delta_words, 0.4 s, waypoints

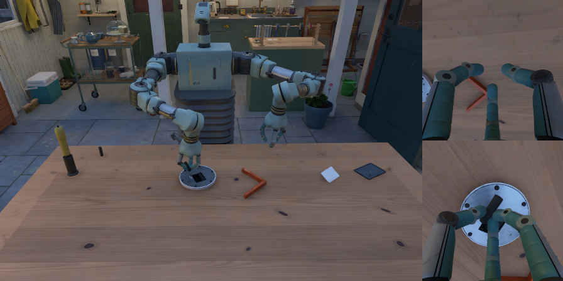R -99 715 997, -9 98 19, 89 -1 45, 8, tips 0 -20 147, 6 5 146, -6 5 146. L 253 648 1081, -7 99 13, 91 1 42, 33, tips 0 24 147, 21 -12 147, -21 -13 147. Base. Camera 1545, -1 51 86, 100 1 0

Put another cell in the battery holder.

R right 33 down 25 near 24 tipaway 1 cw 1 tipleft 1 close 7t500507497i493495496m507495496 L right 0 open 1t500500500i500500500m500500500 B500500500
